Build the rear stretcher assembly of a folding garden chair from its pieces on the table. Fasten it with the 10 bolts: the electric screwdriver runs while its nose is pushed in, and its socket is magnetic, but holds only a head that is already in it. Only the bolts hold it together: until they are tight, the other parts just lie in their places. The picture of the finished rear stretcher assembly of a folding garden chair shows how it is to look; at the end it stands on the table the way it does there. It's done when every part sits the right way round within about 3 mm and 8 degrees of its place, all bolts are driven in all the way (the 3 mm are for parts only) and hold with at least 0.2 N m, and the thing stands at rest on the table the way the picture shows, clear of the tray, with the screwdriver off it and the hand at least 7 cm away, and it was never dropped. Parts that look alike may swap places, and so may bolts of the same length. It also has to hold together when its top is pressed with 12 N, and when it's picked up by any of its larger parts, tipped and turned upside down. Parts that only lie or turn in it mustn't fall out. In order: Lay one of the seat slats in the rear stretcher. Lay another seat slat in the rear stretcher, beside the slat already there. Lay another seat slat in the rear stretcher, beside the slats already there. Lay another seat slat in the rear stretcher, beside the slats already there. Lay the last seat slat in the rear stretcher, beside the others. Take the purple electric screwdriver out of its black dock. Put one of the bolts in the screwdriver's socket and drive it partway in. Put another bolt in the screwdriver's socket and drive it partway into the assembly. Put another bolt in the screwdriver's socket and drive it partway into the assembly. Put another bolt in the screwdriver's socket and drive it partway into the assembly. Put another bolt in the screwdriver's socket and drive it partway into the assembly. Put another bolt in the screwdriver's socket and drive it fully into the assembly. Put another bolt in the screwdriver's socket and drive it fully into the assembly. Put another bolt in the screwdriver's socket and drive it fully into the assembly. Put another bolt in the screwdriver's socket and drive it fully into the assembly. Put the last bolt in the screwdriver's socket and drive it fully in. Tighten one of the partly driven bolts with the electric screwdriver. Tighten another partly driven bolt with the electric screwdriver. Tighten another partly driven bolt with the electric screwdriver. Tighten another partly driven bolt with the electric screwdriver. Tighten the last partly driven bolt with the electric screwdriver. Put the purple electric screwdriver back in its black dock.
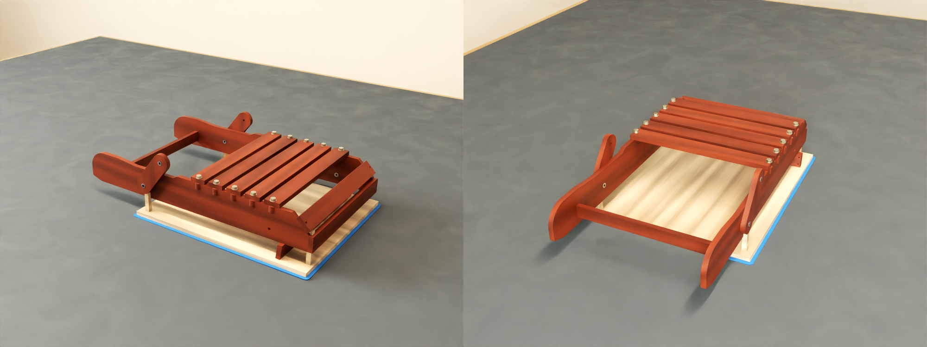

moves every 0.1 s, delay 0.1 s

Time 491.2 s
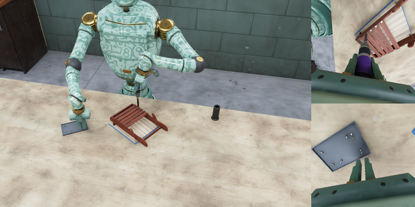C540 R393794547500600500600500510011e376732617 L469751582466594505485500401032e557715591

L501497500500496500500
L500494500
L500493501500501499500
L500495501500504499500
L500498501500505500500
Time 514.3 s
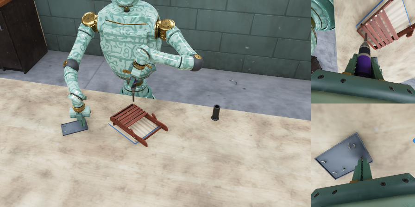C540 R392795554501600500600499508002e370737623 L464739581462592506485500401032e552710586

R502490516503535481500 L446504494501499513500
R503493517506536480500 L446503494501499514500
R503494517508536479500 L446503494502500514500
R503493517510535479500 L447502494502500514500
R502493516513534478500 L448501494501499513500e462525507
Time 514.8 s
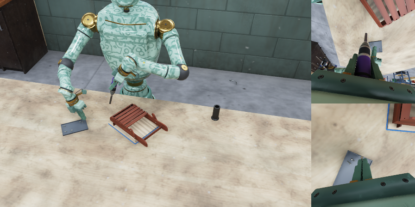C540 R394789562533594495578469446002e358741634 L433742577440580509485500401032e533723584

R503493516515532478500 L453500495501499512500
R503492517517531478500 L465500496501500510500
R502492518520529478500 L478500497500500506500
R502492517521527478500 L490498499500499503500
R501493516521524479500
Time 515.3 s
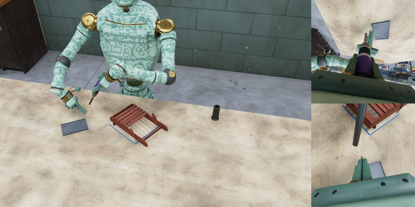C540 R395784571564576491518473405002e350744647 L411744574427567511485500401032e517732586

R502492513518518483500
R503491508512511488500e498503510 L501499500
R505489503506505494500
R506490501
R503494501
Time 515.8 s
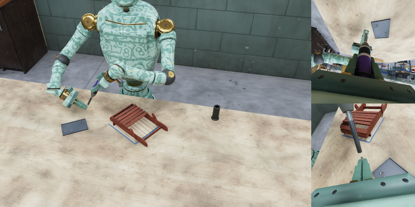C540 R397780576579560488485500401002e347745654 L410743574426566511486500401032e516733587

R501497501
hold
hold
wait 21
R500499500
R501497500
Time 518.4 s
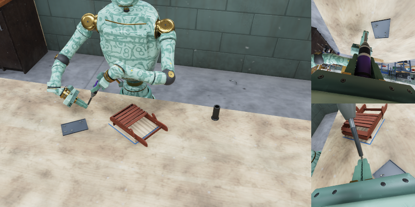C540 R397778576579560488486500401002e347745654 L410743574426566511486500401032e516732587

R502496500
R502497500
R501498500
R501498499
hold
